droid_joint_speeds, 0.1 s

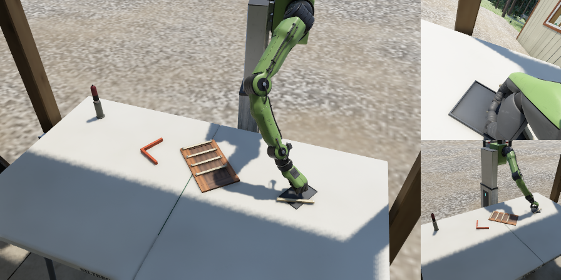R joints -43 50 65 8 81, 168 -562 13, 8 13 -99, 83 -55 0, 0, tips 17 39 106, 19 52 108, 7 44 69, -10 41 61. Torso joints 836. Base. Camera 30 -1664 1197, -17 74 -65, 98 22 -1

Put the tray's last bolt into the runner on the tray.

[0.00, 0.00, 0.00, 0.00, 0.00, 1.00, 0.000, 0.000, 0.000, 0.000, 0.000, 0.000, 0.000, 0.000, 0.000, 0.000, 0.000, 0.000, 0.000, 0.000, 0.000, 0.00]
